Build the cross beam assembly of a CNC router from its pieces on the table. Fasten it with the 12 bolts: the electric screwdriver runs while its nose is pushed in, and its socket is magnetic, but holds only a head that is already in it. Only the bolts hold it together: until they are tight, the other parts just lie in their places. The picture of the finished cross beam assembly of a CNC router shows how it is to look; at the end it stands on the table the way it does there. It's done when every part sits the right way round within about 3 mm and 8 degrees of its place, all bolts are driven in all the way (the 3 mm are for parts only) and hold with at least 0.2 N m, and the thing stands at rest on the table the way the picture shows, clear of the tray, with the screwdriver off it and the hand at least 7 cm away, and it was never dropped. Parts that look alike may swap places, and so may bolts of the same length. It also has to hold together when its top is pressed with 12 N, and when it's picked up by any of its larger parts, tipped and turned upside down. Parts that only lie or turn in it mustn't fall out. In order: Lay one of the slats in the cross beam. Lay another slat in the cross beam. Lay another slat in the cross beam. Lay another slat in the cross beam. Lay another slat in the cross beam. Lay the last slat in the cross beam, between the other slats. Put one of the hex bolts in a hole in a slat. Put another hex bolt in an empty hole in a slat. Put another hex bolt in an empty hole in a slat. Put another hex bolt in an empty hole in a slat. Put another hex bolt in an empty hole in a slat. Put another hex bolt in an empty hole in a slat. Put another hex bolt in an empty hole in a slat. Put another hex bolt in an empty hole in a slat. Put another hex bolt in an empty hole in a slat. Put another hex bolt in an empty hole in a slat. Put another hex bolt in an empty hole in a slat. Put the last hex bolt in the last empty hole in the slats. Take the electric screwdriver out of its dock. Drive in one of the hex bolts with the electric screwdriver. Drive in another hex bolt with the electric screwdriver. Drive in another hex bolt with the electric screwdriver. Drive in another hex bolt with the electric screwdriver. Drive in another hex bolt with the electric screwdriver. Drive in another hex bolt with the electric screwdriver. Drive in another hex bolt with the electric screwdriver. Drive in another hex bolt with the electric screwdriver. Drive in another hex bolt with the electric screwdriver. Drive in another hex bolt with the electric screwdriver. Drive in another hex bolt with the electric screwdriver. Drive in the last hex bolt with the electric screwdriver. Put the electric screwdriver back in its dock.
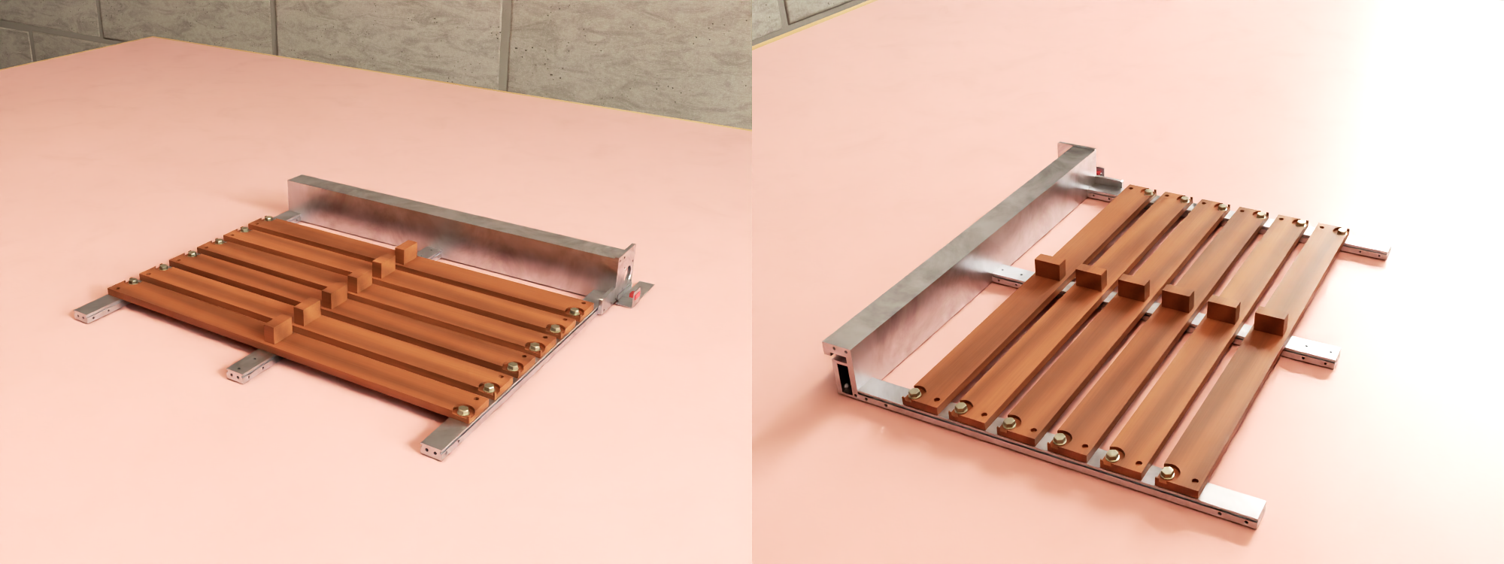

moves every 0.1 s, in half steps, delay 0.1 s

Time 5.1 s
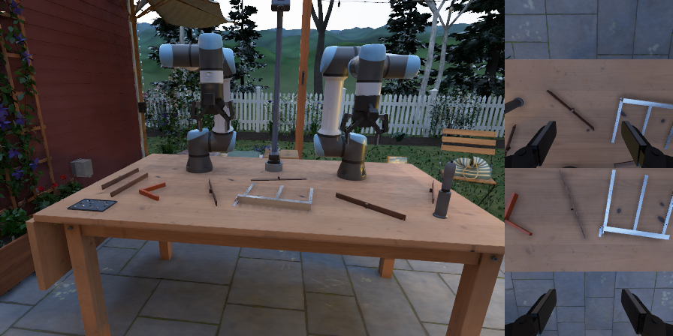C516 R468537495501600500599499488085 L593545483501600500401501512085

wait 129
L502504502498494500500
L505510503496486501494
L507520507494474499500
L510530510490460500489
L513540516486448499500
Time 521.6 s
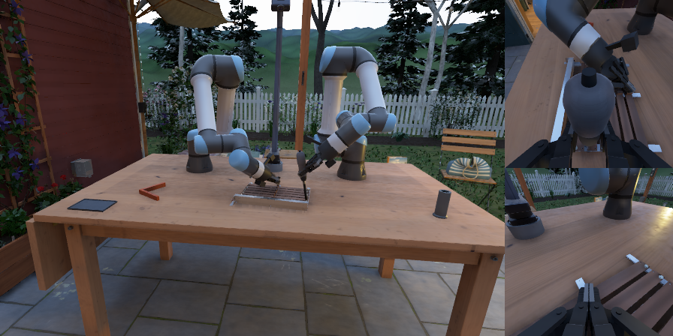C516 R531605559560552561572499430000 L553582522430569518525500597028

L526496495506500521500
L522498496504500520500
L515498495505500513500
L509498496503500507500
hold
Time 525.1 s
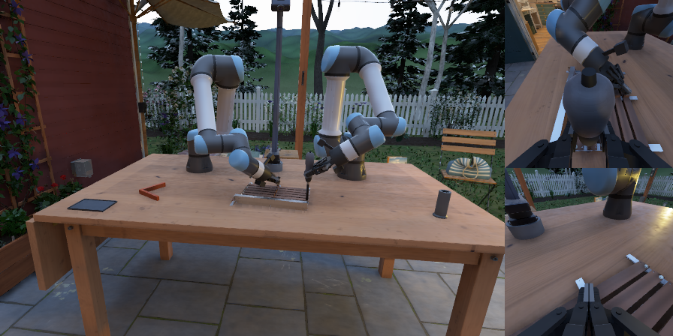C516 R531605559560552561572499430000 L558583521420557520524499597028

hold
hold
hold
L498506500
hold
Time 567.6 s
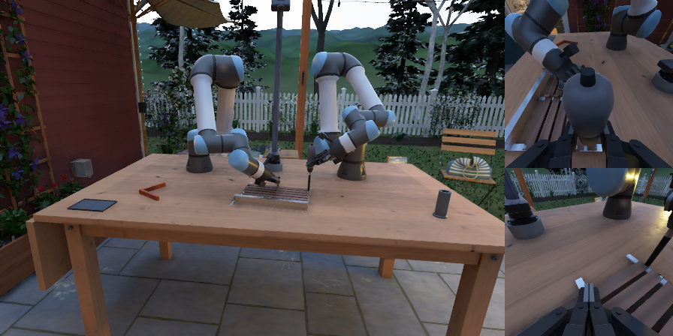C516 R531605559560552561572499430000 L565581550420557520524500597028

hold
hold
hold
hold
hold
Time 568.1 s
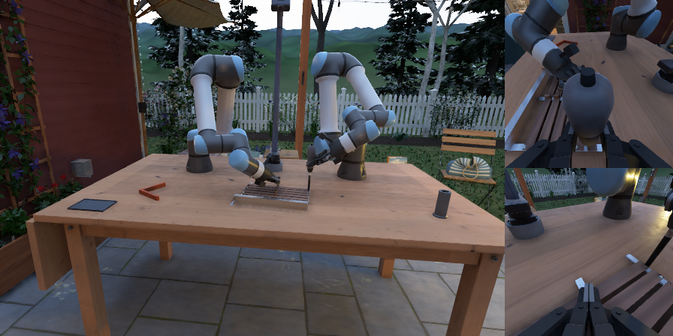C516 R531605559560552561572499430000 L565581550420557520524500597028

L500500500
L500502500
L498504498
L500504498
L500504500
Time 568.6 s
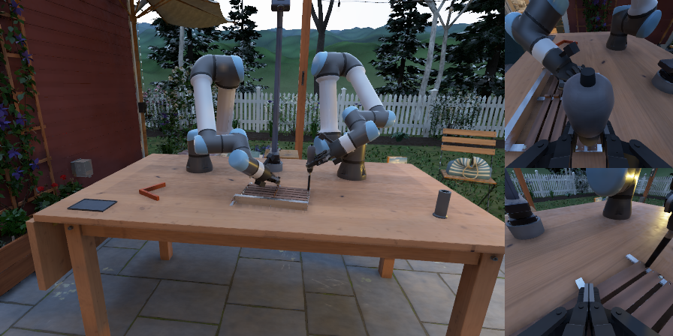C516 R531605559560552561572499430000 L565582550420557520525500597028

hold
hold
L500504500
hold
hold
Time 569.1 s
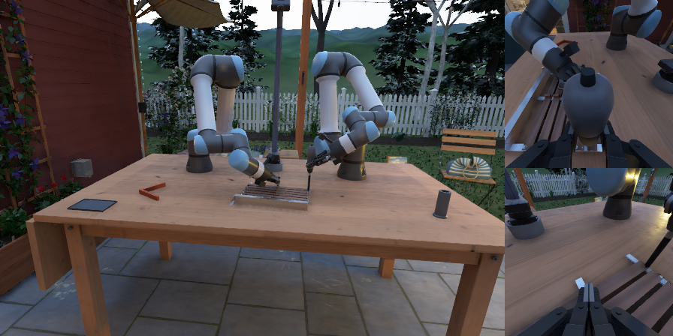C516 R531605559560552561572499430000 L565582550420557520524500597028

L500504500
hold
hold
hold
L500504502
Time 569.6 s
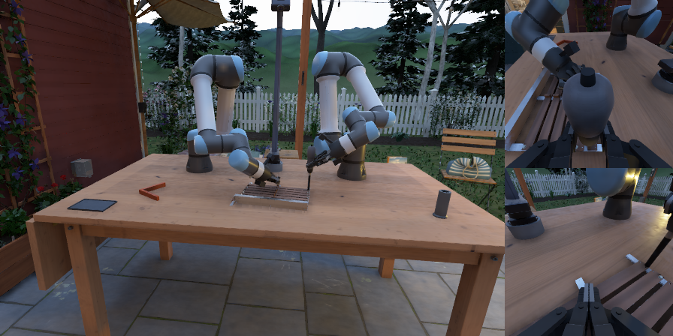C516 R531605559560552561572499430000 L565582550420557520524500597028

hold
L500504500
hold
R498508502
L500504500
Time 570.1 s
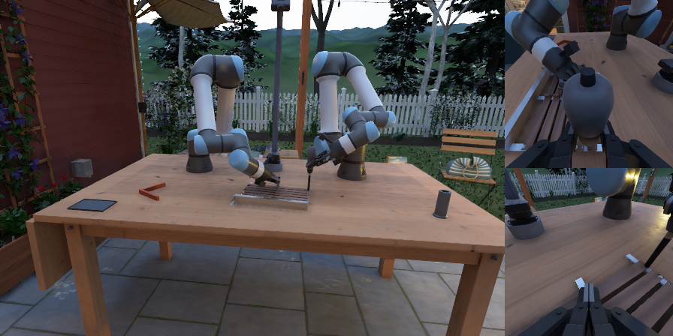C516 R531605559560552561572499430000 L565582550420557520524500597028

R498506502
hold
L500504502
hold
hold
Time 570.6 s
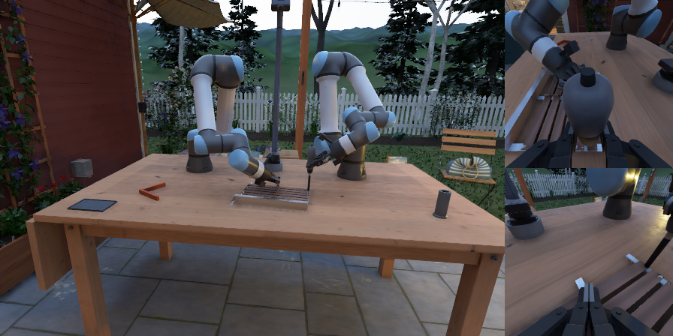C516 R531605559560552561572499430000 L565583550420556520524500597028

L500504500
hold
hold
L498504500
hold
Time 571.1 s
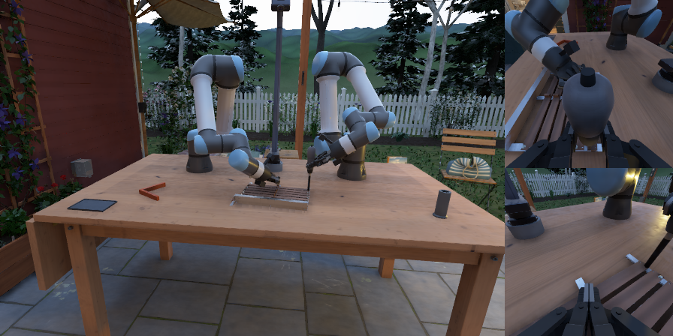C516 R531605559560552561572499430000 L565583550420557520524500597028

L500504502
hold
L500504500
hold
hold
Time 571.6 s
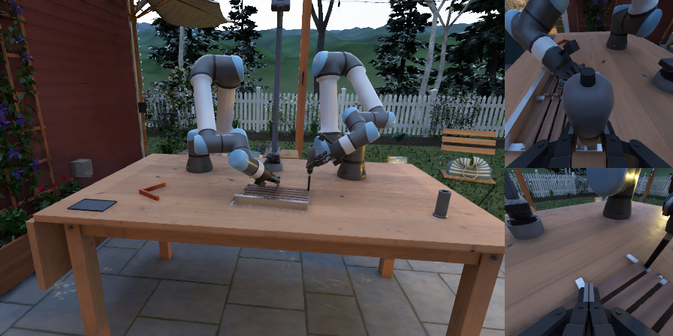C516 R531605559560552561572499430000 L565583550420557520524500597028

hold
R500508502 L500504502
hold
R500506502 L500504500
hold
